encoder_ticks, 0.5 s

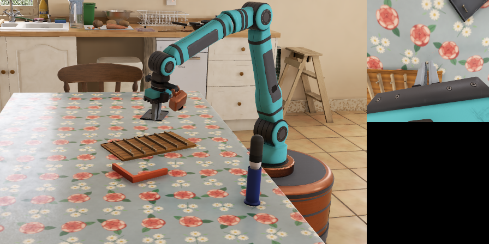R joints 1 13 99 -10 68 -94, 766 -50 827, 0 -15 -99, -99 -11 2, 6. Base. Camera 1953 1412 1395, -65 -70 -30, -74 67 3
2062,2193,3172,1937,2823,981,6,0,0,2048

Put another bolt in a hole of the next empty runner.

1923,2326,3018,1704,2981,1315,5,0,0,2048
